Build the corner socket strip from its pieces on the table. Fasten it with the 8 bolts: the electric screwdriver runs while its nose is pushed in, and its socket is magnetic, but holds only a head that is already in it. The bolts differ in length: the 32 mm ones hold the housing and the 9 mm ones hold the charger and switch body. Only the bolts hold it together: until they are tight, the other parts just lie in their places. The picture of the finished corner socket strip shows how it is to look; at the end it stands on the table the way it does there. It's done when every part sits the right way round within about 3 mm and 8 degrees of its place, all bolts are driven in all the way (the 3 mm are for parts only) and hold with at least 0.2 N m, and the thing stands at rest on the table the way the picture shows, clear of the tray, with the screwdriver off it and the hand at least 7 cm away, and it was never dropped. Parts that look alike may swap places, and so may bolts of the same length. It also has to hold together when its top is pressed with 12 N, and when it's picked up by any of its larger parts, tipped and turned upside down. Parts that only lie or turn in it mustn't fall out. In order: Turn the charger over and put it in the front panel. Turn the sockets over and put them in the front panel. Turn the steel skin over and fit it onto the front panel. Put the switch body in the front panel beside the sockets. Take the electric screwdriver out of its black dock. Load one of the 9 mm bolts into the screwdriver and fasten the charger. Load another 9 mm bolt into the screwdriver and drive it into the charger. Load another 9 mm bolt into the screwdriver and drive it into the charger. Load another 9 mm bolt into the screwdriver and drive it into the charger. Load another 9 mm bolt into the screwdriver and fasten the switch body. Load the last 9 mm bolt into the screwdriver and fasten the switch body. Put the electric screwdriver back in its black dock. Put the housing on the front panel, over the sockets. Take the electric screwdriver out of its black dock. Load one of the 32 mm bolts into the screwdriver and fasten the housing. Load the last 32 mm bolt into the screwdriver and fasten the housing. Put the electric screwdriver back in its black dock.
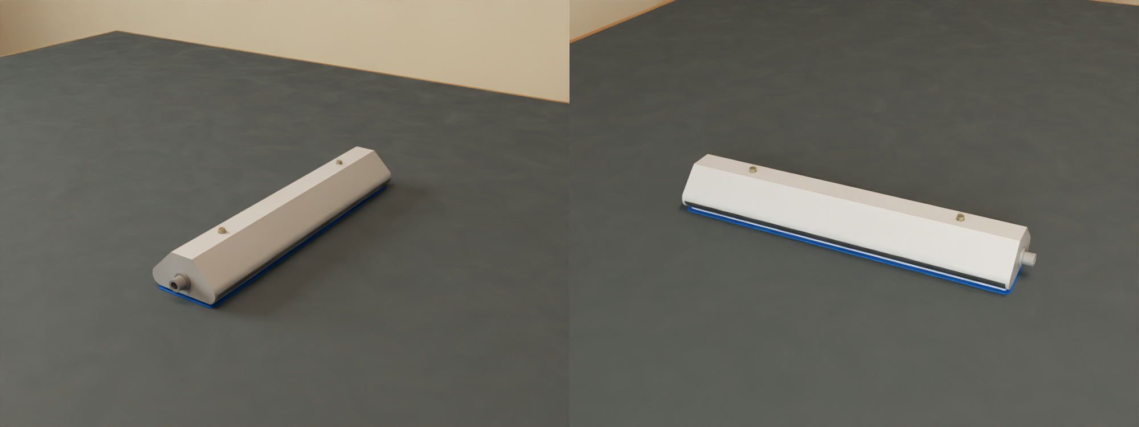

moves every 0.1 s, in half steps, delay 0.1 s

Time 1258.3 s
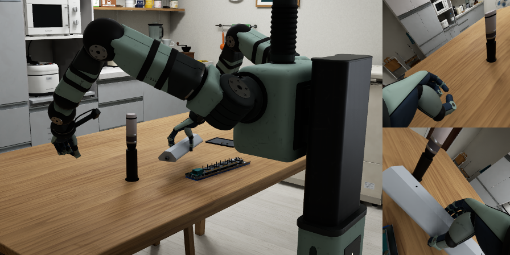C513 R492618686497599490404500530062t512501604i517576605m503576605r490577603e541516650 L418598585529593524565500424002t514471590i515450591m506463562r491466555e456511511

R523498497500464500500
R524498495500462500500t500512500i501495500
R524498495500462500500
R524498495499462502500
R524500495499462502500t501512501
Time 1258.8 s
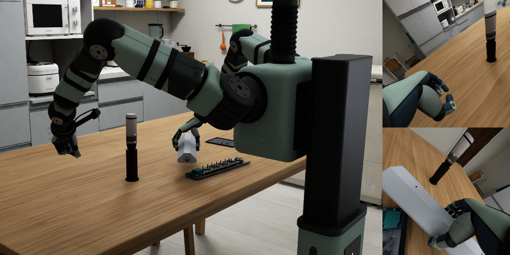C513 R498618685501600490400500496062t512502604i518576605m503576605r489577603e544520656 L418598585529593524565500424002t514471590i515450591m506463562r491466555e456511511

R525502496500462500500
R524502495500462500500
R524500495500462500500t500512500
R523500497500462500500i499494501
R523500497500462500500
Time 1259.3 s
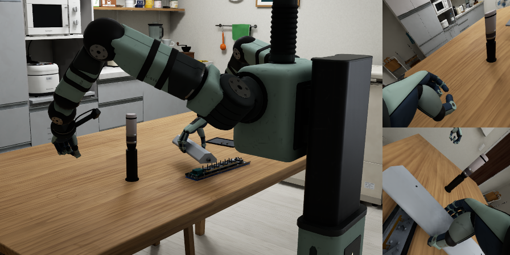C513 R504619684504600491408500462062t513502605i518576605m503577605r489577602e547526660 L418598585529593524565500424002t514471590i515450591m506463562r491466555e456511511

R523500497500462500500
R523498497500462500500i500494500
R522500494500462500500
R522500494500462500500e520532518
R524500495500462500500e524526518
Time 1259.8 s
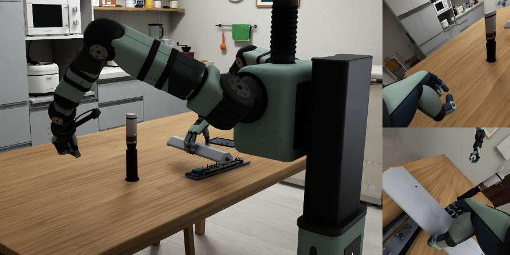C513 R509619684507600493427500432062t513502605i517576605m503577605r489577602e550533664 L418598585529593524565500424002t514471590i515450591m506463562r491466555e456511511

R524498495500462500500
R525498493500462500500e516522512
R525500493500462500500
R525498493500462500500e510520506
R525500493500462500500
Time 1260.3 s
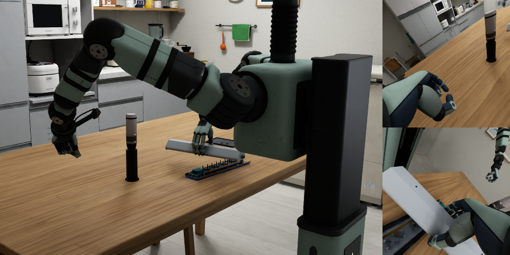C513 R515620683509600496455500411062t513502605i517576605m503577605r489577602e555539667 L418598585529593524565500424002t514471590i515450591m506463562r491466555e456511511

R523500492500462500500e503516502
R525500493500462500500
R523498492500462500500e494504499
R525498493500462500500
R523500492500460500500
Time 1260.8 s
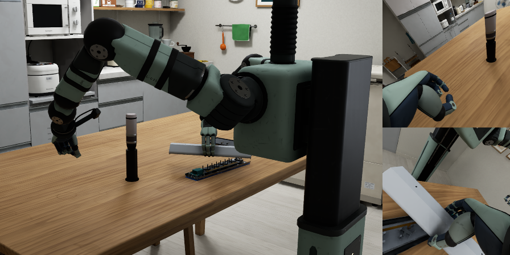C513 R521620682509600499489500401062t513502605i517576605m503577605r489577602e555541668 L418598585529593524565500424002t514471590i515450591m506463562r491466555e456511511

R524502490501460498500e484500491
R522498494500462500500e479484488
R525498493500462500500
R525500493500462500500e473488483
R525504493500462500500e467486477
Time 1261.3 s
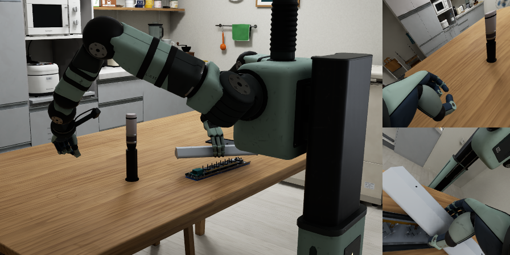C513 R527621681509600502525500403062t513502605i517576605m503577605r489577602e551539665 L418598585529593524565500424002t514471590i515450591m506463562r491466555e456510511

R525500493500462500500t499511500
R525500493502462501500m501496500e457482467
R525506493500462500500
R522504494500462500500e455490458
R524504495500464500500m500496500
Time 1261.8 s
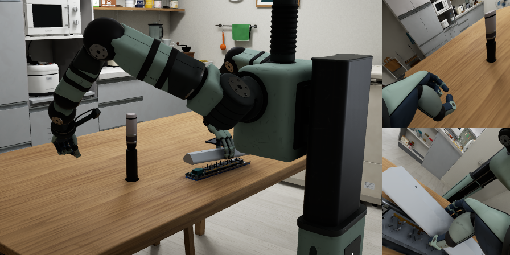C513 R532622680508600505554500416062t512502605i518576605m504577605r489577602e540535657 L418598585529593524565500424002t514471590i515450591m506463562r491466555e456511511

R521504496501470498500t500512500
R517508494501480498500
R514512496500488500500
hold
Rt501511500
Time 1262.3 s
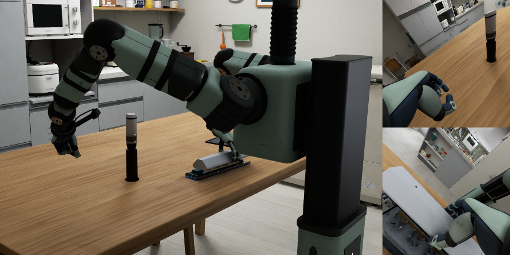C513 R536624679507600507572500431062t512502605i518576605m504577605r490577602e531535648 L418598585529593524565500424002t514471590i515450591m506463562r491466555e456511510

hold
R504498497
hold
hold
hold
hold
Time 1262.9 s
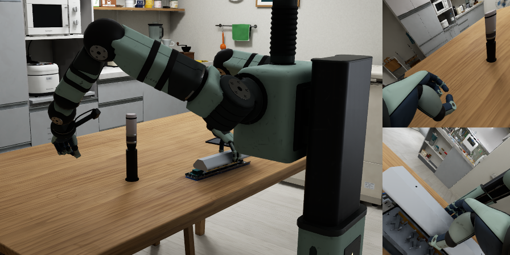C513 R536624679507600507572500431062t513502605i518576605m504577605r490577602e531536647 L418598585529593524565500424002t514471590i515450591m506463562r491466555e456511510

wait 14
R500498500
R491500509
R481500521
R475504527499502502500
R474510529
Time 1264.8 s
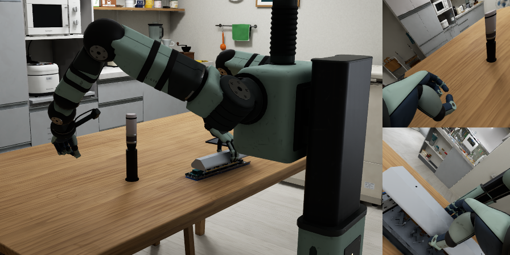C513 R534624682507600507572500431062t513502605i518576605m504577605r490577602e534537651 L418598585529593524565500424002t514471590i515450591m506463562r491466555e456511510

R482518524
R491524516
R497518505502500501500
hold
hold
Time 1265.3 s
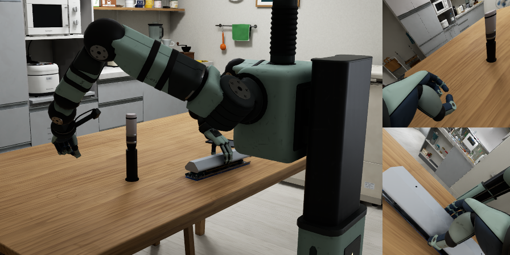C513 R529629687507600506571500430062t513502605i518576605m504577605r490577602e541545659 L418598585529593524565500424002t514471590i515450591m506463562r491466555e456511510

hold
Rt500512500
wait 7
R504500497
R505504496
R505506496
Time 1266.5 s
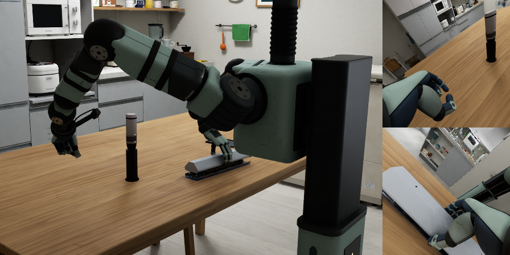C513 R529629687506600507571500430062t513502605i518576605m504577605r490577602e541544658 L418598585529593524565500424002t514471590i515450591m506463562r491466555e456511510

R505508496
R505508498
R505508498
R504506497
R502504497
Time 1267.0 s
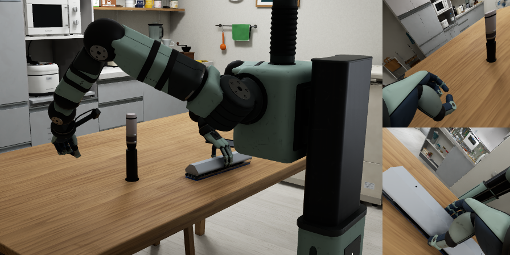C513 R530632687506600507571500430062t513502605i518576605m504577605r490577602e541546658 L418598585529593524565500424002t514471590i515450591m506463562r491466555e456511510

R500502496m499496500
R500502496i500494500m499495500
Rt500503500i500497500m500498500
R504514497t500497500i500502500m500502500r500502500
Rt500496500i500501500m500501500r500499500
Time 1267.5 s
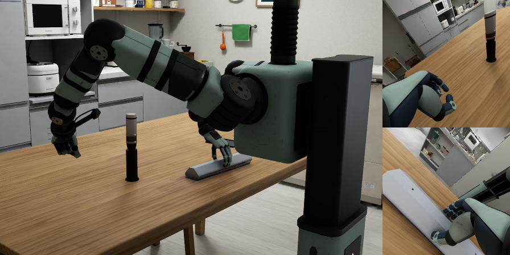C513 R529631687506600508572501430048t513512604i517571605m503573605r490576603e540546658 L418598585529593524565500424002t514471590i515450591m506463562r491466555e456511511

Rt500491500i500505500m500503500r500501500
Rt500490500i500507500m500506500r500504500
Rt500488500i500509500m500509500r500508500
Rt500490500i500509500m500509500r500509499
hold
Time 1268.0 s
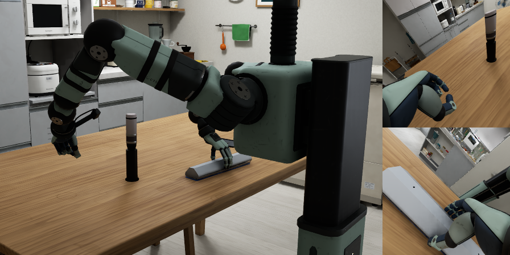C513 R529633687506600507571500430068t513499604i517580605m503580605r489580603e541547658 L418598585529593524565500424002t514471590i515450591m506463562r491466555e456511511

Ri500502500
Rr500501500
hold
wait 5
R504496497t500498500i500502500m500502501r500502500
R504492497
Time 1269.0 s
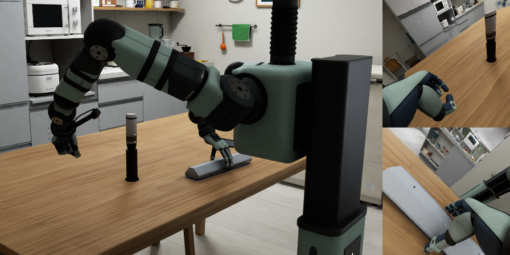C513 R529633687506600507571500430080t513493604i518585605m503586605r489586602e540547658 L418598585529593524565500424002t514471590i515450591m506463562r491466555e456511510

R502482497m500501500
R501470498
R501462498
R504458497
R505464496
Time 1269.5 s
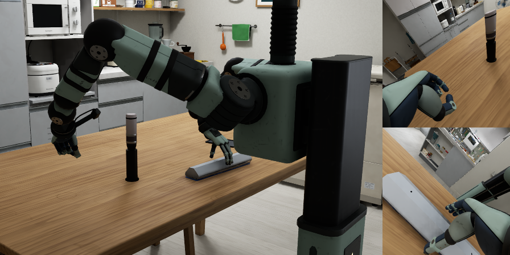C513 R529627687506600507571500430081t513491604i518586605m503587605r489588602e540543658 L418598585529593524565500424002t514471590i515450591m506463562r491466555e456511510

R504480497
hold
hold
hold
hold
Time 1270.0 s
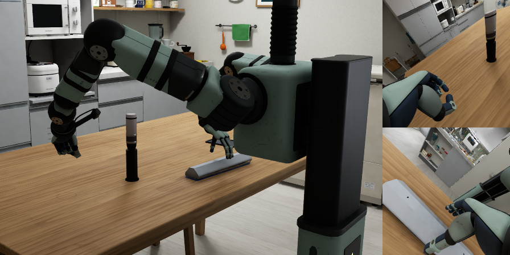C513 R529623686506600507571500430081t513491604i518586605m503587605r489588602e540539657 L418598585529593524565500424002t514471590i515450591m506463562r491466555e456511510

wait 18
R504496497 L503488499
R504490497 L503470499
R503484499 L503448499
R504482497 L503432499
R504482497 L503424499
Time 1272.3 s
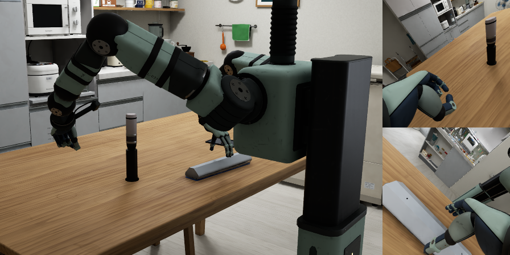C513 R529621687506600507571500430081t513491604i518586605m503587605r489588602e540538657 L418591585529593524565500424002t514471590i515450591m506463562r491466555e458508509

R502482497 L502424501
R502484497 L500434500
R503486499 L500448500
R503490499 L503468499
hold
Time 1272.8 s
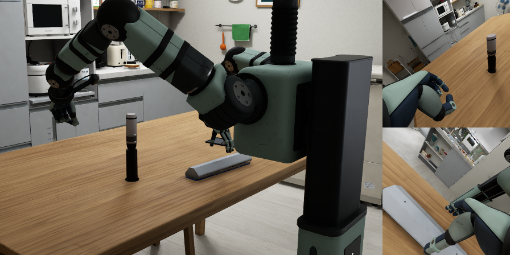C513 R529617686506600507571500430081t513491604i518586605m503587605r489588602e540534657 L418575585529593524565500424002t514471590i515450591m506463562r491466555e464500507

L503496499
hold
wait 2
B501495500
B504486500
B507474500
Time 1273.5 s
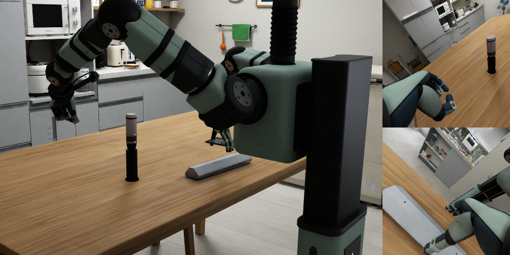C513 R529616687506600507571500430081t513491604i518586605m503587605r489588602e541534657 L418574586529593524565500424002t514471590i515450591m506463562r491466555e465500507

B510462500
B513452500
B515444500
B516440500
B517437500
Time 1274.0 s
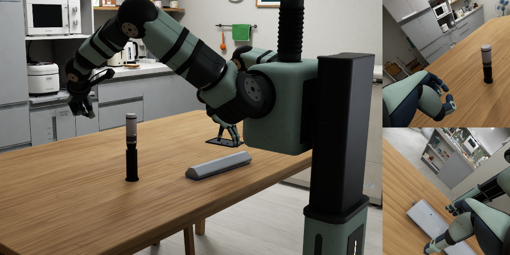C513 R538617707506600507571500430081t513491604i518586605m503587605r489588602e550534677 L427573606529593524565500424002t514471590i515450591m506463562r491466555e474499527

B517437500
L501498498 B517439500
B515444500
B513450500
B511459500
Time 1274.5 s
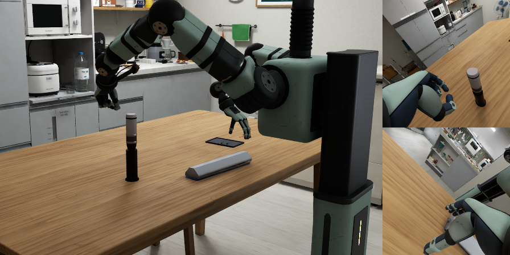C513 R551617735506600507571500430081t513491604i518586605m503587605r489588602e563534708 L439573634529593524565500424002t514471590i515450591m506463562r491466555e487500558

B509470500
B505482500
hold
hold
hold
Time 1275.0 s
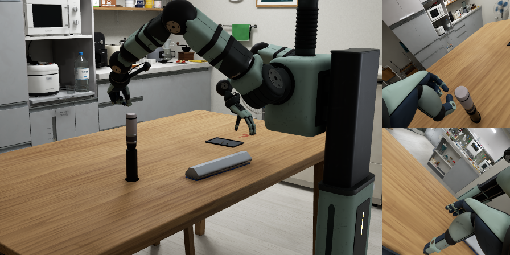C513 R558617752506600506571500430081t513491604i518586605m503587605r489588602e568534721 L446573651529593524565500424002t514471590i515450591m506463562r491466555e493500571

hold
hold
hold
hold
hold
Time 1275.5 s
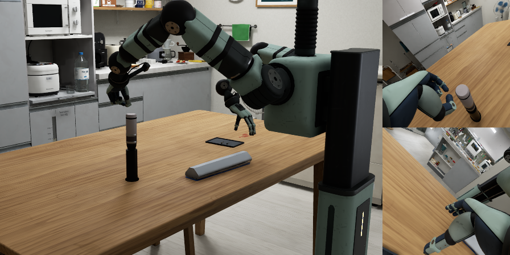C513 R557617751506600507571500430081t513491604i518586605m503587605r489588602e569534721 L446573650529593524565500424002t514471590i515450591m506463562r491466555e493500571

hold
hold
hold
hold
Ri499502499m500493500r500498501
Ri498503499m500476495r500483500
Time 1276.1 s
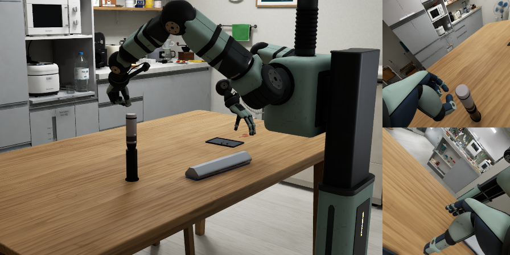C513 R557617751506600507571500430081t513491604i517586605m503587605r489588602e568534721 L446573650529593524565500424002t514471590i515450591m506463562r491466555e493500571

Rt500499500i496503499m501457478r501454485
Ri496504498m502460463r502449463
Rt500499500m502474464r502466457
Rm501491478
hold
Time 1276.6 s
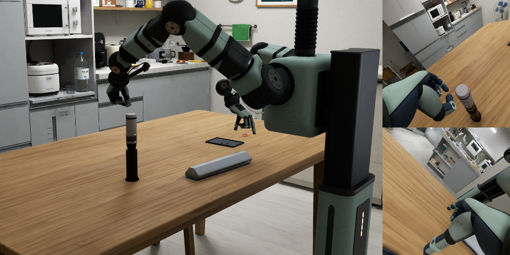C513 R557617751506600507571500430061t513490603i513589604m505538568r491533565e568534721 L446573650529593524565500424002t514471590i515450591m506463562r491466555e493500571

Rm500499497r500500495
Rr500500497
hold
Rt500504501i500496501
R503498486497500501500t500508501i500490499
R502496467494500503500t500508499i500490497
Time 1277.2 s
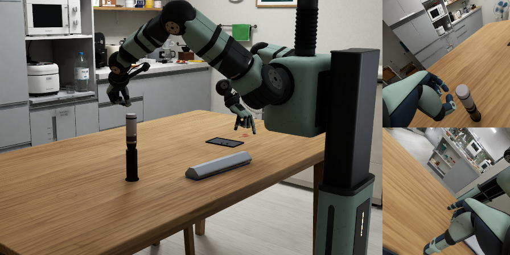C513 R557617751506600507571500430060t513490603i513589603m505536562r491533556e569534721 L446573650529593524565500424002t514471590i515450591m506463562r491466555e493500571

R503506442489500508500t500506498i500492495e478478474
R503520421482500511500t500505494i500495494
R501530409478500511500t500504494i500495494
R499534403475500511500t500504494i500495494e480498475
R499536408477500512500t500505493i500496494
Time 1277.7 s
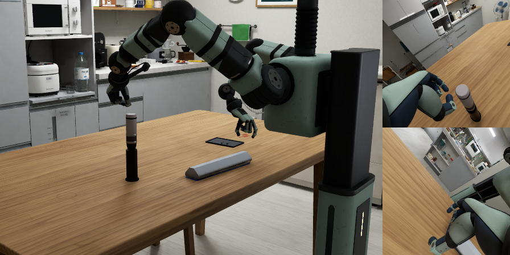C513 R557619737501600497571497430042t513501601i513575598m505536562r491533556e562531713 L446573649529593524565500424002t514471590i515450591m506463562r491466555e493499571

R498534414479500513500t499505494i500496496
R498526430481500510500t499505495i500496498
R501520450485502506500t500504497i500495500
R502512471491500504500t501505498i501495500
R502504488496500503500i501495500
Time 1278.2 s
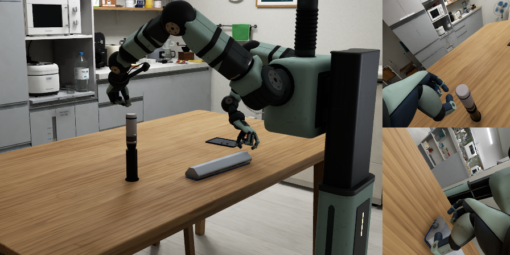C513 R556628714491597477572490431030t513509591i513567592m505536562r491533556e558532708 L446573649529593524565500424002t514471590i515450591m506463562r491466555e493500571

Rt501504500i501495500
Rt500505500i500495500
Rt500504500i500495500
Rt500503500i500495500
Ri501495500
